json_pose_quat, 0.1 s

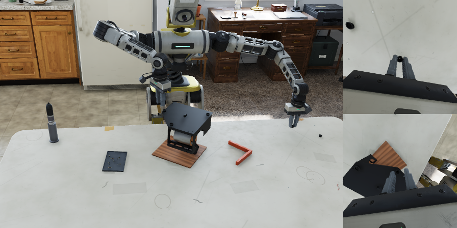R 391 -152 240, -2 4 -100, -91 -42 0, 24. L 373 562 53, 0 0 -100, -3 -100 0, 15. Base. Camera 1886 -377 1037, -85 16 -49, 17 99 3
{"right": {"position": [0.391, -0.152, 0.240], "rotation": [0.013, -0.843, 0.537, 0.020], "gripper": 0.024}, "left": {"position": [0.373, 0.562, 0.053], "rotation": [0.000, 1.000, -0.015, 0.000], "gripper": 0.015}, "base": [0.000, 0.000, 0.000]}

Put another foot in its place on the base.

{"right": {"position": [0.385, -0.194, 0.256], "rotation": [0.041, -0.802, 0.593, 0.055]}, "left": {"position": [0.370, 0.510, 0.070], "rotation": [0.000, 0.996, -0.089, 0.000], "gripper": 0.000}}
